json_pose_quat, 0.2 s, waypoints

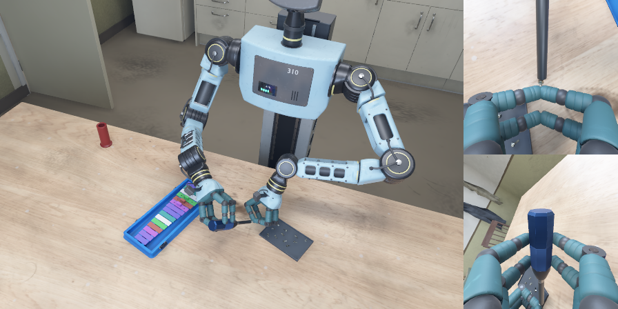R 551 4 136, 54 75 -37, 31 -59 -74, 23, tips 19 -19 130, 19 20 131, -19 20 131, -19 -19 130. L 436 64 32, 48 -22 -85, -43 -90 0, 0, tips 19 4 108, 19 -5 108, -19 -5 109, -19 6 108. Base. Camera 1144 276 987, -68 -29 -67, -42 91 3
{"right": {"position": [0.551, 0.004, 0.136], "rotation": [0.451, -0.828, -0.008, -0.332], "gripper": 0.023, "thumb": [0.019, -0.019, 0.130], "index": [0.019, 0.020, 0.131], "middle": [-0.019, 0.020, 0.131], "ring": [-0.019, -0.019, 0.130]}, "left": {"position": [0.436, 0.064, 0.032], "rotation": [0.059, 0.939, -0.210, 0.266], "gripper": 0.000, "thumb": [0.019, 0.004, 0.108], "index": [0.019, -0.005, 0.108], "middle": [-0.019, -0.005, 0.109], "ring": [-0.019, 0.006, 0.108]}, "base": [0.000, 0.000, 0.000]}

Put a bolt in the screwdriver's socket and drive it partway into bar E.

{"right": {"position": [0.551, 0.004, 0.137], "rotation": [0.452, -0.828, -0.008, -0.332], "gripper": 0.008, "thumb": [0.019, 0.006, 0.117], "index": [0.019, -0.018, 0.108], "middle": [-0.019, -0.017, 0.108], "ring": [-0.019, 0.018, 0.108]}, "left": {"position": [0.437, 0.063, 0.032], "thumb": [0.019, 0.000, 0.104], "index": [0.019, 0.002, 0.103], "middle": [-0.019, 0.003, 0.103], "ring": [-0.019, -0.002, 0.102]}}
